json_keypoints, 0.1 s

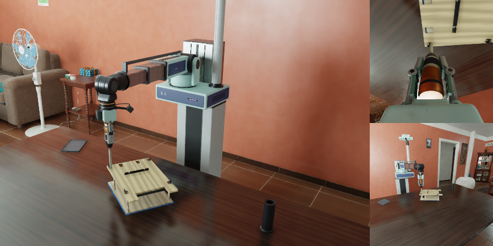R 780 127 221, 0 0 -100, 51 86 0, 34. Base. Camera 1729 1131 792, -78 -52 -35, -56 83 3
{"arm": {"points": [779.4, 127.3, 341.1, 766.1, 104.1, 221.0, 793.5, 150.8, 221.1]}, "base": [0.0, 0.0, 0.000]}

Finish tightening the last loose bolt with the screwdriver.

{"arm": {"points": [779.4, 127.7, 338.0, 774.6, 119.0, 218.0, 784.7, 136.3, 218.0]}}
